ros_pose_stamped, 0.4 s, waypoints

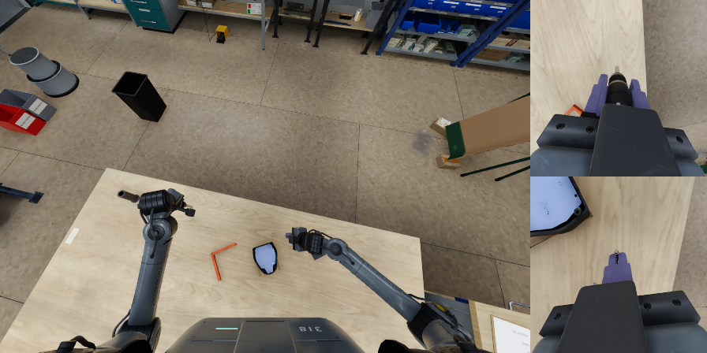R 258 -118 63, 18 35 -92, 98 2 20, 2. L 374 360 260, 21 20 -96, 85 -52 8, 34. Base. Head 0 69. Camera 216 0 970, 36 0 -93, 0 -100 0
right_pose: {position: {x: 0.2583, y: -0.1178, z: 0.0627}, orientation: {x: -0.672, y: -0.713, z: -0.192, w: 0.055}}
right_gripper: {position: 0.0019}
left_pose: {position: {x: 0.3745, y: 0.3597, z: 0.2601}, orientation: {x: -0.860, y: -0.488, z: -0.142, w: 0.036}}
left_gripper: {position: 0.0338}
base: {forward: 0.0000, left: 0.0000, turn_left: 0.000}
head: {pan: 0.001, tilt: 1.200}

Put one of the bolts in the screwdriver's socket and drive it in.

right_pose: {position: {x: 0.2707, y: -0.0555, z: 0.0582}, orientation: {x: -0.686, y: -0.650, z: -0.281, w: 0.164}}
right_gripper: {position: 0.0000}
left_pose: {position: {x: 0.3357, y: 0.2077, z: 0.2492}, orientation: {x: -0.868, y: -0.486, z: -0.096, w: -0.002}}
left_gripper: {position: 0.0000}
base: {forward: 0.0000, left: -0.0002, turn_left: 0.000}
